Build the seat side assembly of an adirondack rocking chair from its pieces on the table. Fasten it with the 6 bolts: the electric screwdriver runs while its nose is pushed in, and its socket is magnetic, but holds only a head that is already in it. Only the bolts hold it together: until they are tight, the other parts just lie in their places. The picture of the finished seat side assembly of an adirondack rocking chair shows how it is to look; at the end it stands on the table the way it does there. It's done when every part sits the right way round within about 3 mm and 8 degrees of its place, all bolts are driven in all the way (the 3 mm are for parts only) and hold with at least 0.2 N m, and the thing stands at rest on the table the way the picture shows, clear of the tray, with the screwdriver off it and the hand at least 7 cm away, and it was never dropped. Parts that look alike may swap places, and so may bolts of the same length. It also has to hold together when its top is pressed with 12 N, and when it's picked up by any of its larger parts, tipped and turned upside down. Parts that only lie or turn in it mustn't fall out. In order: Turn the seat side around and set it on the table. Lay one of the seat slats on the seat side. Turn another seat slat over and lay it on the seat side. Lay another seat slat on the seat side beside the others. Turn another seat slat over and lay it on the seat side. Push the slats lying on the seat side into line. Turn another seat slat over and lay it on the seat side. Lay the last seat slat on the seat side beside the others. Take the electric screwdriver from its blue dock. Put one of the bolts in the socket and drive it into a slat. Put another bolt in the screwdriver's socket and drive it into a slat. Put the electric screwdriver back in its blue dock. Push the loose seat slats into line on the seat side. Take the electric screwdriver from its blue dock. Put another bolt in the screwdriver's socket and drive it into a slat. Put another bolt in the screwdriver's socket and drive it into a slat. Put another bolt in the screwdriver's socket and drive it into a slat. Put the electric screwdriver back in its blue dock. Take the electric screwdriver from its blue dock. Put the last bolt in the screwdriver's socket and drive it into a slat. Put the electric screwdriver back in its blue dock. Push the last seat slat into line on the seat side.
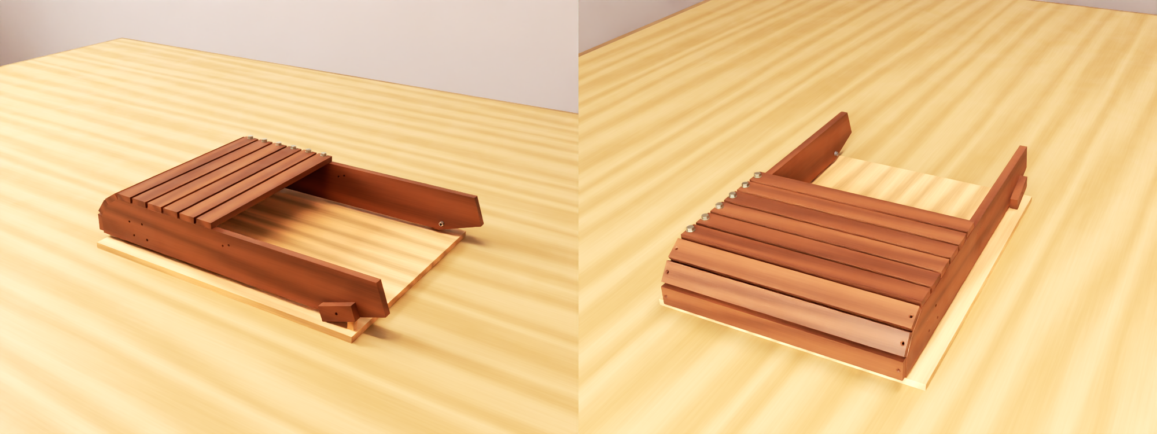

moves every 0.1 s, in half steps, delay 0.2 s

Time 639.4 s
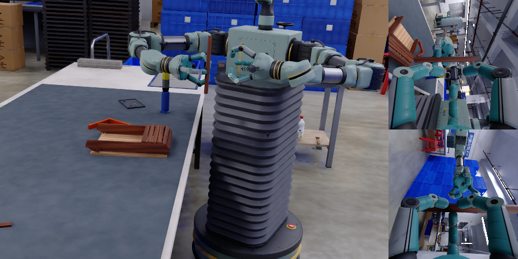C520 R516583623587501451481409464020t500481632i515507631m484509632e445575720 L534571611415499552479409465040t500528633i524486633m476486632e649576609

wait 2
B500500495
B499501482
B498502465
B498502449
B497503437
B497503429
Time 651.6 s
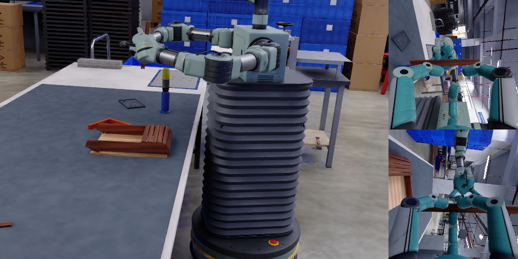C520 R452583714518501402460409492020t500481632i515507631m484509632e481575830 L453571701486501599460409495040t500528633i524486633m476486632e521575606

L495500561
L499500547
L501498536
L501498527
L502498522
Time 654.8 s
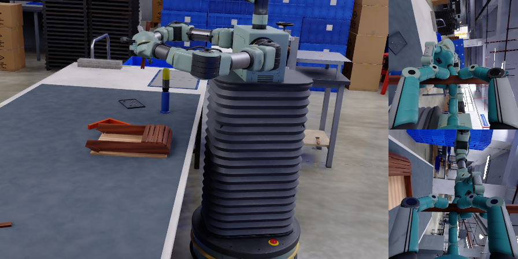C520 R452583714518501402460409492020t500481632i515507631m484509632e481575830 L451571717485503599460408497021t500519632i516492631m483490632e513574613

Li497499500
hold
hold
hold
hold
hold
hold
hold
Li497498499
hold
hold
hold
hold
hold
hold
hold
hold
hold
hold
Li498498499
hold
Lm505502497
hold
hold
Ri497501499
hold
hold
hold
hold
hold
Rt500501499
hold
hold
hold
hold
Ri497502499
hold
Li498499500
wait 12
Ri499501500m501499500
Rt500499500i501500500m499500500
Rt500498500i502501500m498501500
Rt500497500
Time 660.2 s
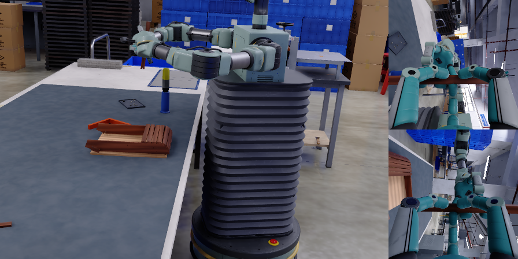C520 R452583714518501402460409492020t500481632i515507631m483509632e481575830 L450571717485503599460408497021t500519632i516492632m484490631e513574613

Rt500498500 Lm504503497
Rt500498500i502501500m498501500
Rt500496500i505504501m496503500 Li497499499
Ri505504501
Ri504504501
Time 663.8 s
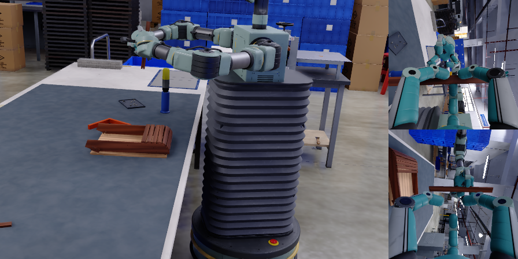C520 R448582737518501402460409492040t500472633i524514633m476514632e489574842 L451571717485503599460408497021t500518632i515492631m483490632e513574613

R523504538532500505500e522448521 L504534463477512488500
R533508556546500509500 L503550446465518482500
R540512575561500512500 L500568430454522475500
R545518590571500515500 L497584420445526473500
R551522598578500514500 L496596413439526469500
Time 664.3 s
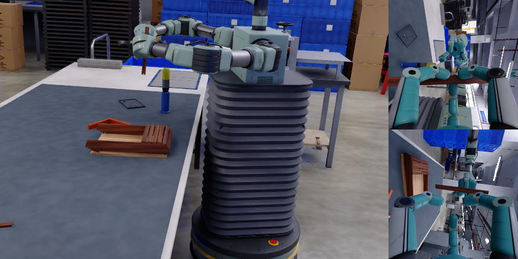C520 R452585744518522404464411473040t500472633i524514633m476514632e494565848 L451579710495519598453413515021t500518632i515492631m483490632e513568613

R555524600581500514500 L497598410434526469500e457450555
R559524599583500513500 L498598409431524469500
R562522596584500514500e549420509 L499596410429524470500
R561522595584500514500e539438504 L501598412429522473500
R559522591584500514500e530456499 L499600413429520473500
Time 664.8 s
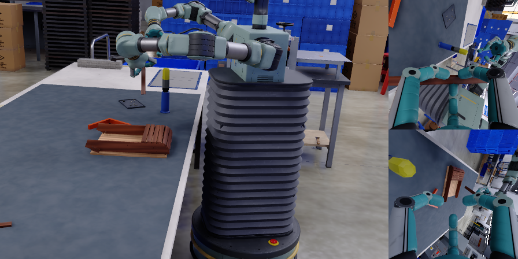C520 R462591764513569429472434431040t500472633i524514633m476514632e507546854 L451600692518557580443440556021t500518632i515492631m483490632e507558622

R556522594584500514500e520462496 L499600416429520475500
R554524592583500513500e512466493 L500602418427520477500e442518593
R549520586577500512500e504472489 L502600416427518480500e448536586
R542516574566500511500 L504598417426518482500
R533512556552498510500 L507592422432516486500t500498499m504503498e463556566
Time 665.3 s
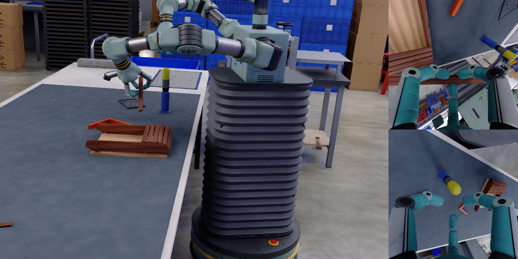C520 R472597784504597475476477406040t500472633i524514633m476514632e513539855 L451620674539581543445483582020t500518632i515493631m483490632e496558638

R525508537538498505500 L507580435442514488500
R516504520 L506562454455510492500
L505544468468508495500
L503524482480506498500
hold
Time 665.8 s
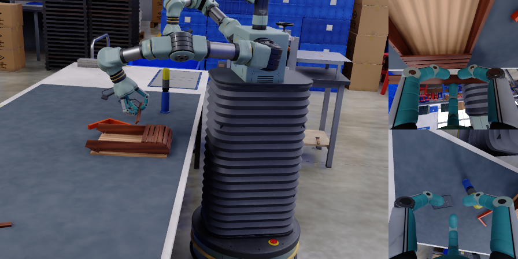C520 R476599793500600499477499403040t500472633i524514633m476514632e513536853 L451636661548587508452520585019t500518632i515493631m484491631e491566648

hold
L504500499498500501500
hold
hold
hold
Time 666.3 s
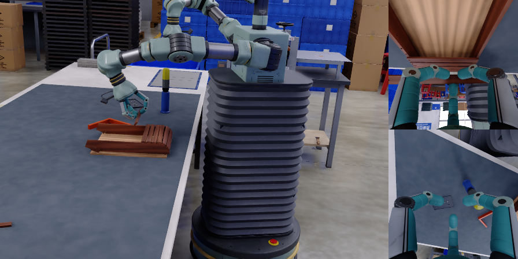C520 R476599793500600500477500403040t500472633i524514633m476514632e513536853 L451638660549587503453524585019t500518632i515493631m484491631e490567649

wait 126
L504504499501500502500
L504516499501502504500
L504534499500502510500e505522475
Re493500498 L505550496501504517500
L506558498502504519500
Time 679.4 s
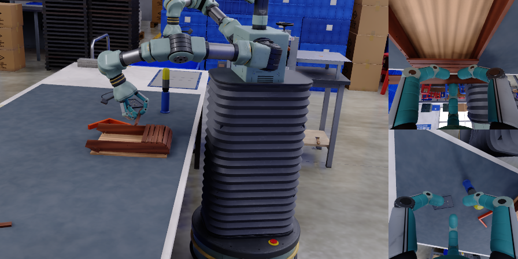C520 R476599793500600500477500403040t500472633i524514633m476514632e513535853 L451640660547588503453523585019t500518632i515493631m484491631e491568648

L507564499501504517500
L507554502
L504542499
L503528500m504502499
L503516497
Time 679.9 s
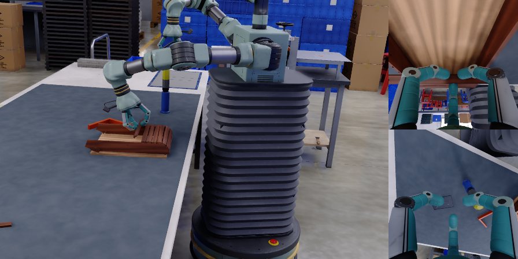C520 R476599793500600500477500403040t500472633i524514633m476514632e513536853 L451651660539592502453518586019t500518632i515493631m484491631e493574641

hold
hold
hold
hold
hold
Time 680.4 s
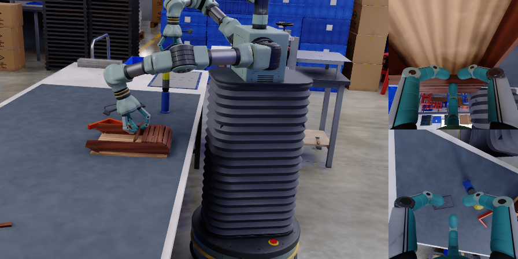C520 R476599793500600500477500403040t500472633i524514633m476514632e513536853 L451653660539592502453518586019t500518632i515493631m484490632e493575641

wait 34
Lt500499500i498500500m503502499
Lt500501500i501498501m501501499
Lt500503501i503497502m498499501
Lt500504501i504496502
Li504496502
Lm499499500
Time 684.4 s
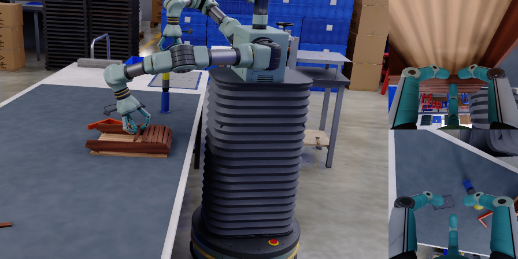C520 R476599793500600500477500403040t500472633i524514633m476514632e513536853 L451654659539592502453518586024t500520632i517491632m482490633e493575641

Lt500504500i504498500m496498500
hold
L503498500m497499500
hold
hold
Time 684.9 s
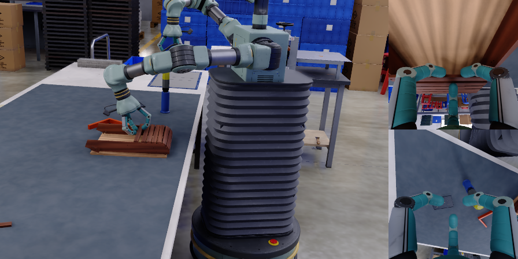C520 R476599793500600500477500403040t500472633i524514633m476514632e513536853 L451654659539592502453518586034t500525633i522488633m478488633e493575641

Lt500501500i501499500m500499500
L504498499t500503500i502498500m498498500
hold
Li502499500
hold
Lt500506503i508496505m492496505
L503494497t500510509i511493512m488494512
L502492499t500523514i520488513m480489513
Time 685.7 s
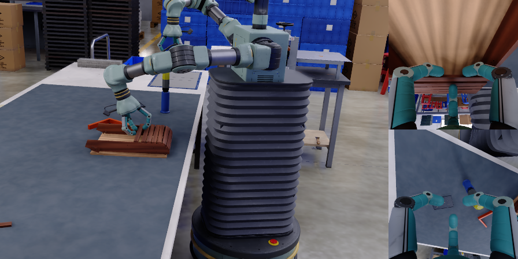C520 R476599793500600500477500403040t500472633i524514633m476514632e513536853 L451654660539592502453518586040t500528633i524486633m476486633e493576641

L502488499t500525511i519489509m480488509
L503486500i515492503m484491503
L503482500m492495501
L506480501t500503499i504498500m497498500
L506478498
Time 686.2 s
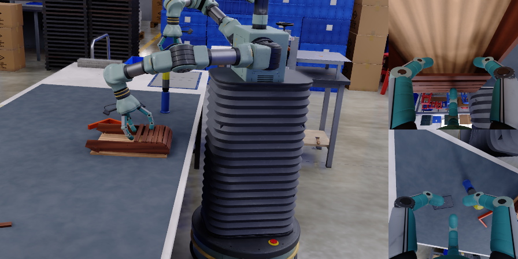C520 R476599793500600500477500403040t500472633i524514633m476514632e513536853 L451652659539592502453518586095t500556648i548473647m451472647e493574641

L509482492
L510486484t500501500
L514492476
L514494470498502501500
L513496471
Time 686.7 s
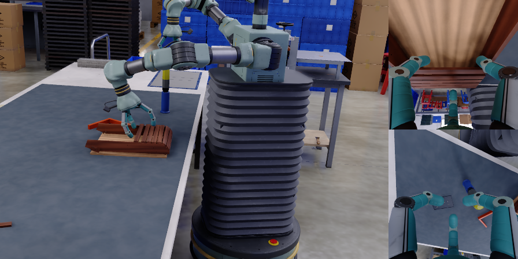C520 R476599793500600500477500403040t500472633i524514633m476514632e513536853 L452649658539592502453518586100t500558647i550471647m450471647e494572638

L513498474497502500500
L510500484
R503498500 L508500491
hold
hold
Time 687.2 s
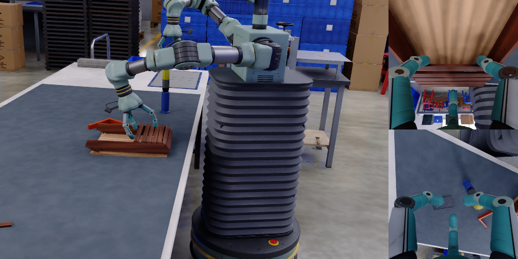C520 R476599793500600500477500403040t500472633i524514633m476514632e513536853 L454649654539592500454519587100t500558647i550471647m450471647e496571636

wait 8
L504498499
L509498498
L513496500
L517496499
L517494499e503492495
L516496497
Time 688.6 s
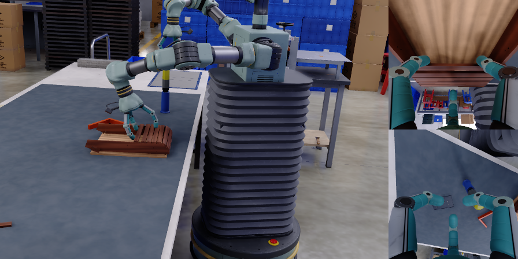C520 R476599793500600500477500403040t500472633i524514633m476514632e513536853 L455649653539592500454519587100t500558647i550471647m450471647e497571634

L512496498
L508496501
hold
hold
hold
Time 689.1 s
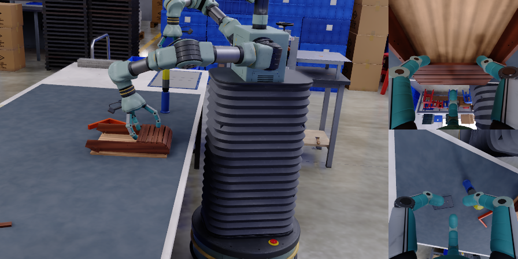C520 R476599793500600500477500403040t500472633i524514633m476514632e513536853 L457649653539592500454519587100t500558647i550471647m450471647e498570633

L502496499
L497488497
L495478497
L493468498
L496462498t500496500i497502500m502501500
L502460499500500503500t500495500i495502500m503502500
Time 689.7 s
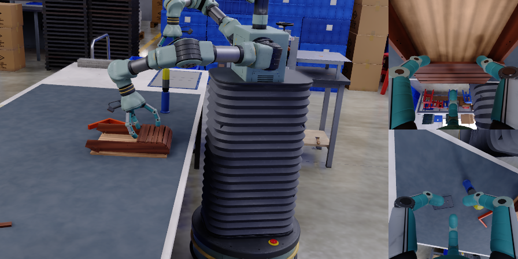C520 R476599793500600500477500403040t500472633i524514633m476514632e513536853 L456647653539592500454519587100t500558647i550471647m450471647e497568633

L504460499501500504500t500492500i493504500m506504500
L510466500502500512500t500490500i491505500m510506500
L514476501501500517500m510506499
L517482502500500526500t500494500i490506494m510506495
L520486502500502528500t500491493i490506491m511506490
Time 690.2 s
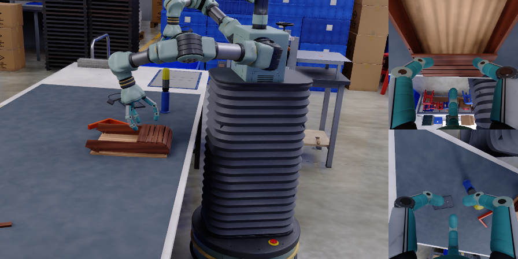C520 R476599793500600500477500403040t500472633i524514633m476514632e513536853 L456640653534594500453517587079t500547647i541476647m459476647e500563630

L521486504501502530500t500488489i489506487m510506487
L523486502502502532500t500488487i494503492m506503492
L524486504502500532500t500490492i496502495m503502495
L523486502501500530500i496502498m504502498
L518488503501500527500i496502499
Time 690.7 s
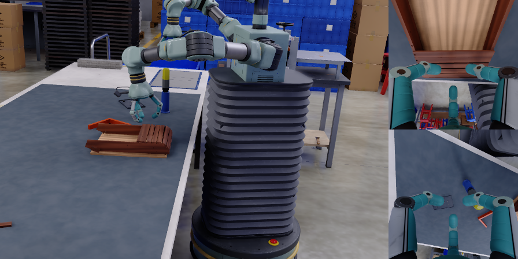C520 R476599793500600500477500403040t500472633i524514633m476514632e513536853 L460638654515599500452507587049t500532634i528483634m472484634e509561619

L515490503499500521500t500499501i498501499m502501499
L511494504501500514500t500498500i489506495m510506495
Lt500491496i482511489m518511489
Lt500500499i500500501m500500501
hold
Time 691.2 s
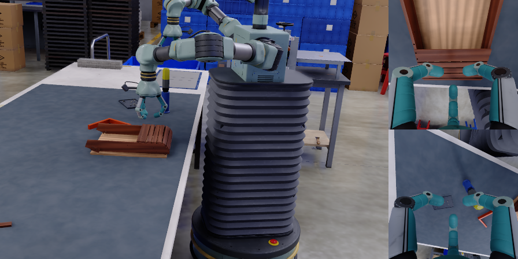C520 R476599793500600500477500403040t500472633i524514633m476514632e513536853 L462637654501600500451500587029t500526633i518489629m482490629e515560613

Li511494506
Lm495497502
hold
hold
hold
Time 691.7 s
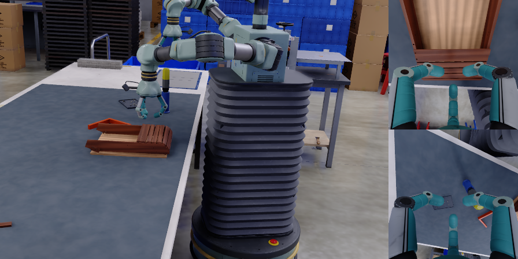C520 R476599793500600500477500403040t500472633i524514633m476514632e513536853 L462637654501600501451500587040t500528633i524486633m476486633e516560612

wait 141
L503496500
L509488498
L519478498
L535462495
L552448491
L570428487
L581414483
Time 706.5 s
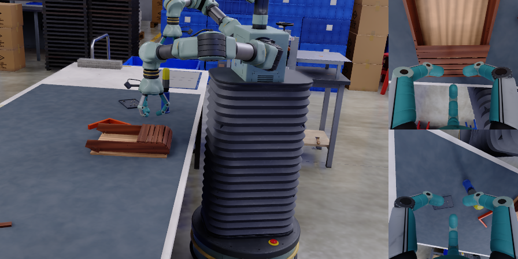C520 R476599793500600500477500403040t500472633i524514633m476514632e513536853 L466632654501600500451500587040t500528633i524486633m476486633e519558610

L591406483499500498500
L596402482
L598402485
L597404486
L586412489
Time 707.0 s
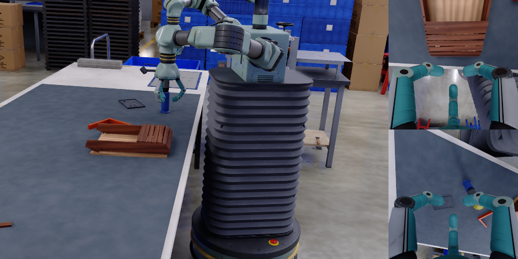C520 R476599793500600500477500403040t500472633i524514633m476514632e513536853 L482615650500600500451500587040t500528633i524486633m476486633e533549603

L574422489
L555440494
L542456497
L526474500
hold
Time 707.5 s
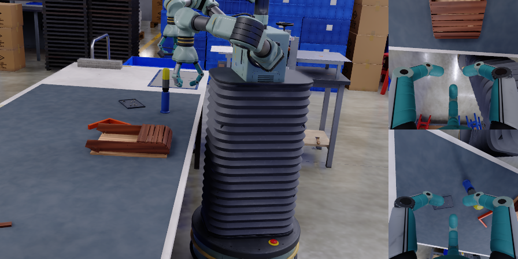C520 R476599793500600500477500403040t500472633i524514633m476514632e513536853 L496601649501600500451500587040t500528633i524486633m476486633e545544599

L506494501
hold
hold
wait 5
B502505506
B507513515
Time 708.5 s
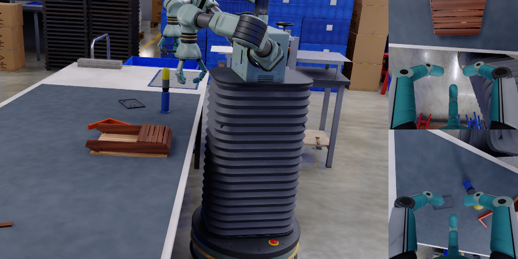C520 R476599793500600500477500403040t500472633i524514633m476514632e513536853 L498599649501600500451501587040t500528633i524486633m476486633e546544599

B512523528
B517533539
B520543550
B524551558
B526557566
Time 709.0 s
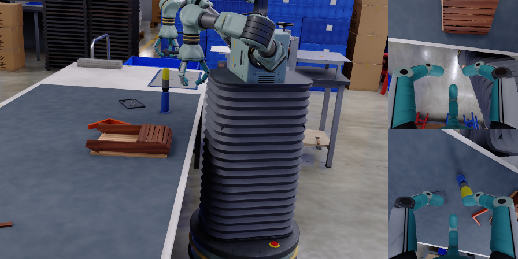C520 R468599774500600499485499401040t500472633i524514633m476514632e496535832 L501599632501600500444501583040t500528633i524486633m476486633e556544583

B528562572
B529566576
B530568578
B530568578
B529566577
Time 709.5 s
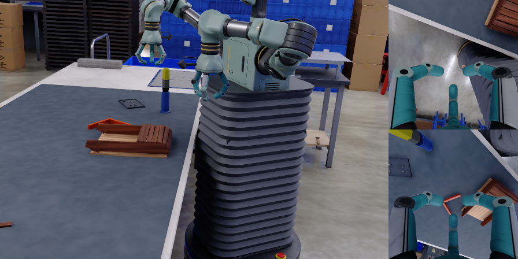C520 R455599715500600500509500400040t500472633i524514633m476514632e468536776 L521599585501600500426501567040t500528633i524486633m476486633e587544549

B528563573
L504496505498500501500 B526558567
B524551560
B521543551
B517534541
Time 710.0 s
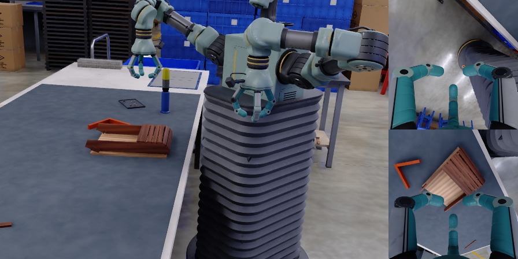C520 R457599650500600500533500406040t500472633i524514633m476514632e454536716 L553600541501600501412500547040t500528633i524486633m476486633e624544524

B512525529
B507515518
B504506508
B506501506
B512501511
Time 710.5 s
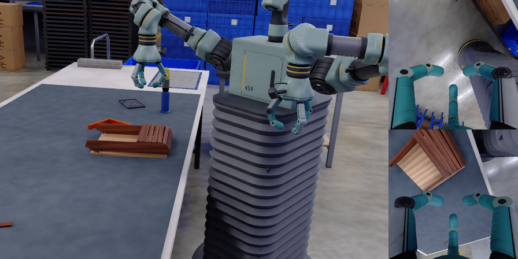C520 R463599622500600500544500410040t500472633i524514633m476514632e452536693 L571600525500600501407500536040t500528633i524486633m476486633e639544517

B521503521
B529506529
B536507536
B542509542
B547510549
